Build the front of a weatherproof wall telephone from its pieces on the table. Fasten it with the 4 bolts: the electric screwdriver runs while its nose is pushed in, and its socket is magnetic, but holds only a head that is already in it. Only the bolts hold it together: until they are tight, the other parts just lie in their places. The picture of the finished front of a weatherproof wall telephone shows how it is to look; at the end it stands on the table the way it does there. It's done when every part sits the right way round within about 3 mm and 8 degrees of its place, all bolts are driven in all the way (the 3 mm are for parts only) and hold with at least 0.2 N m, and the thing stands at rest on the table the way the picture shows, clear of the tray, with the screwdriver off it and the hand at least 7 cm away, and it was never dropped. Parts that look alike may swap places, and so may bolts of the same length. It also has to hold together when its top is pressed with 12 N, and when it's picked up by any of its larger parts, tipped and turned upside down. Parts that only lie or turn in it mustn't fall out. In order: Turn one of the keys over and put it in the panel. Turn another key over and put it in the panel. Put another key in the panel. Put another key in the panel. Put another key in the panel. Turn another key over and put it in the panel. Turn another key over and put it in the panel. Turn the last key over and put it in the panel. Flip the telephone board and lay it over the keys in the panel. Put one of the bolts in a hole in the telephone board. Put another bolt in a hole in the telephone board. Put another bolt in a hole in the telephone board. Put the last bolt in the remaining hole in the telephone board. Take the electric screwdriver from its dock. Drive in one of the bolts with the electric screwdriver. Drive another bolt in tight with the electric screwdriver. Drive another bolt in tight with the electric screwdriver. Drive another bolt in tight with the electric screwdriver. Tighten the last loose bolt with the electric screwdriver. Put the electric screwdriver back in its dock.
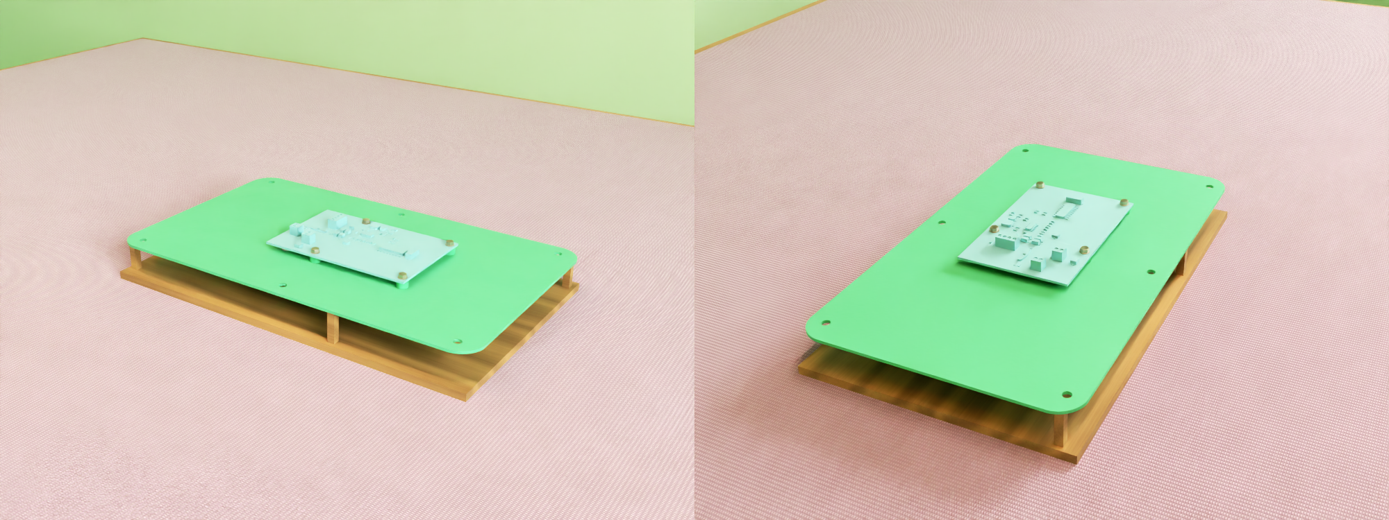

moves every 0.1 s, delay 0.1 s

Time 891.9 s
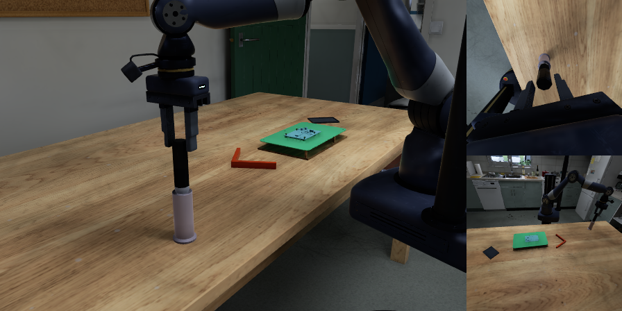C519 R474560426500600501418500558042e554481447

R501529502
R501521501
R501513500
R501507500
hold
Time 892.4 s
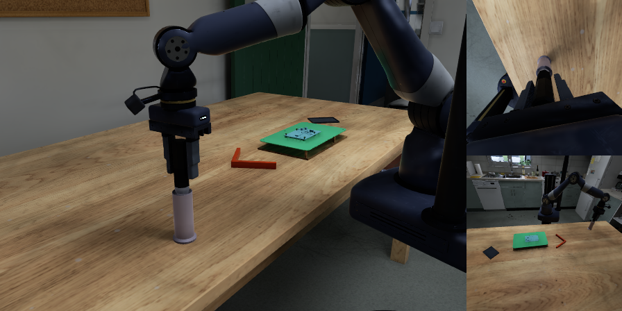C519 R474572427500600500419500558042e551484446

hold
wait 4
R501499500500501500460
R501499500500501500460
R501499500500500500460
hold
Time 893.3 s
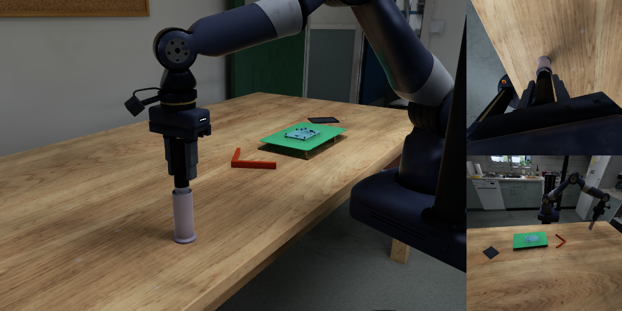C519 R474572427500600501419500559028e551484446

hold
hold
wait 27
R502497500
R502493500
R502485501
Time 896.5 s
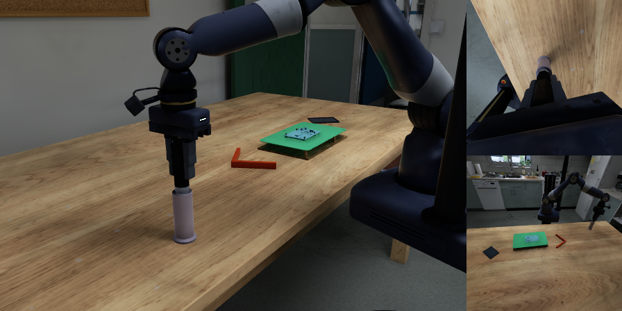C519 R474571426500600501419500559028e552484446

R501475501
R500467501
R500460500
R502459502500501501500
R504458505500502501500
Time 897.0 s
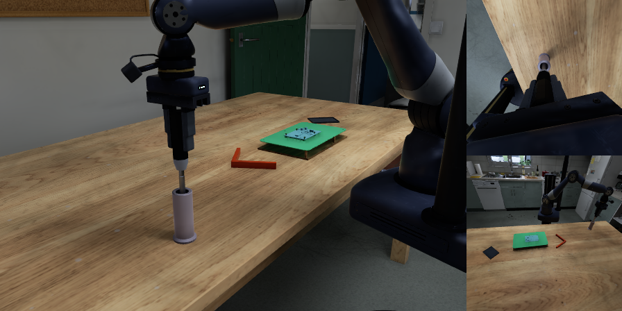C519 R474553427500600501419500559028e556480447

R507465512500506500500
R511473520500510500500
R516483530500515500500
R521490540500521500500
R524496544500524500500
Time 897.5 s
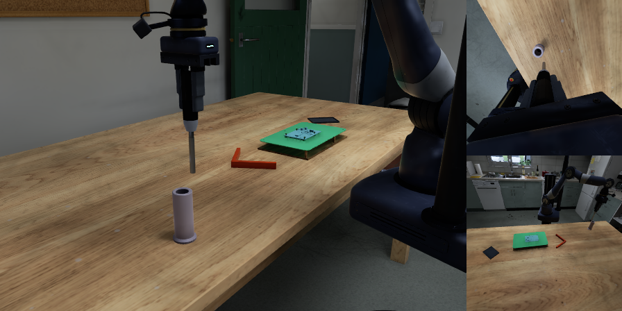C519 R481541440500600500436500576028e565472454

R524498544500525500500
R524500544500526500500
R525502546500526500500
R525503545500526500500
R525502544500526500500
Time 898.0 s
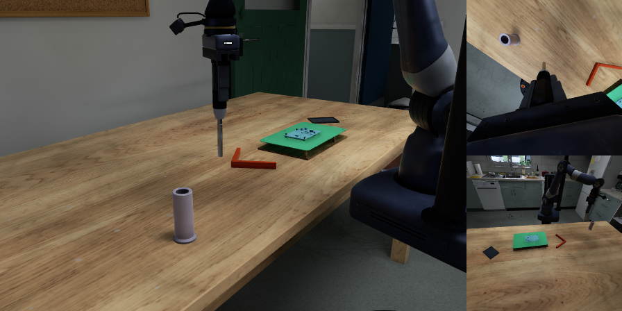C519 R494542462500600500475500597028e576466461

R526502544500526499500
R526502544501526499500
R525502544501526500500
R524502545500526500500
R523502546500526500500
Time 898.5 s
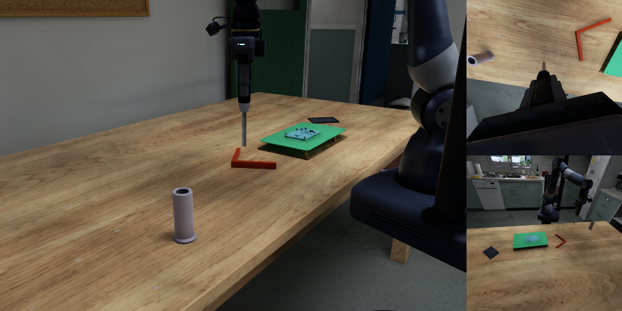C519 R509544488500600500530500595028e588462469

R523503546501525500500
R525504547501526500500
R527503547500526500500
R526501546500526500500
R525501545501526500500
